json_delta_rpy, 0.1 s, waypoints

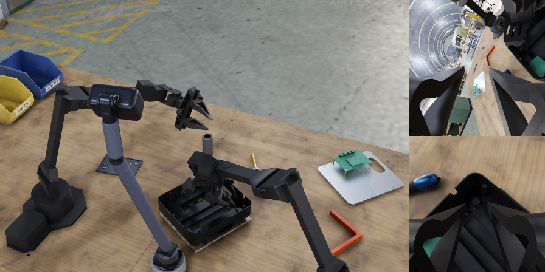R 261 -96 82, 21 -51 -84, -95 -31 -5, 32. L 402 54 254, -22 -96 -19, -30 25 -92, 37. Camera -810 -521 1282, 70 34 -63, 42 -91 -2

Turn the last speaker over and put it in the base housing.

{"right": {"position": {"x": -3.6, "y": 4.3, "z": 9.8}, "rotation": {"roll": 0.7, "pitch": 0.1, "yaw": 0.0}}, "left": {"position": {"x": 0.1, "y": 0.0, "z": -0.7}, "rotation": {"roll": 0.2, "pitch": 0.7, "yaw": 0.0}}}
